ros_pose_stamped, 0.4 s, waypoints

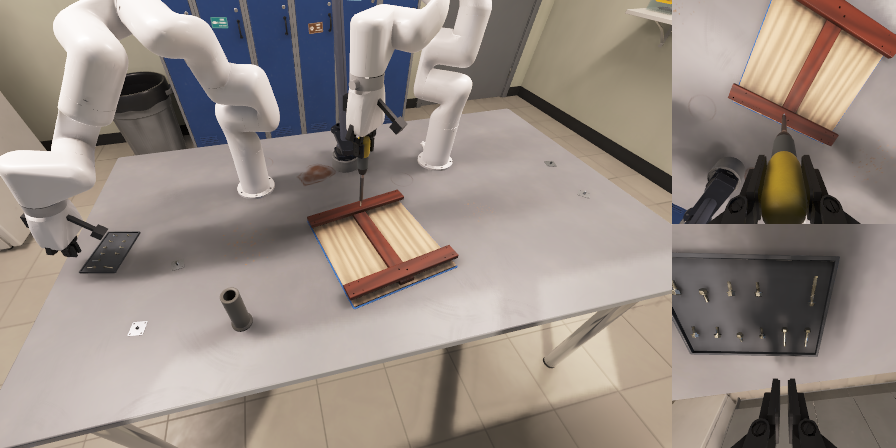R 278 -808 60, -6 -25 -97, 98 -21 0, 8. L 271 -19 243, 0 0 -100, 61 -79 0, 34. Camera 940 -231 658, -69 14 -71, 22 98 -2
right_pose: {position: {x: 0.2776, y: -0.8077, z: 0.0603}, orientation: {x: 0.770, y: 0.625, z: -0.102, w: 0.080}}
right_gripper: {position: 0.0076}
left_pose: {position: {x: 0.2712, y: -0.0185, z: 0.2430}, orientation: {x: 0.947, y: 0.322, z: 0.002, w: 0.000}}
left_gripper: {position: 0.0343}

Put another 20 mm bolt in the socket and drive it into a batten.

right_pose: {position: {x: 0.2781, y: -0.8065, z: 0.0578}, orientation: {x: 0.769, y: 0.625, z: -0.102, w: 0.081}}
right_gripper: {position: 0.0088}
left_pose: {position: {x: 0.2713, y: -0.0185, z: 0.2439}, orientation: {x: 0.947, y: 0.322, z: 0.002, w: 0.000}}
left_gripper: {position: 0.0000}
